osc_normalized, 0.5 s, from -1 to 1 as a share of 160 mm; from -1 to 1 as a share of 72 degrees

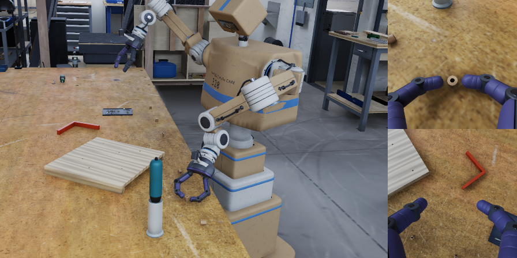R 426 -320 1050, 53 0 -85, 0 -100 0, 70, tips 0 -44 146, 0 43 147. L 510 349 768, 69 33 -64, 43 -90 0, 23, tips 0 20 130, 0 -19 131. Base. Camera 1151 1299 1440, -53 -77 -35, -83 55 5

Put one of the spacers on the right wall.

[0.000, 0.000, 0.000, 0.000, 0.000, 0.000, -0.12, 0.000, 0.000, 0.000, 0.000, 0.000, 0.000, 0.015, 0.009, -0.015, 0.000, 0.000, 0.000, 0.76, 0.000, -0.025, -0.011, 0.000, 0.028, -0.008, 0.000, 0.000, 0.000]
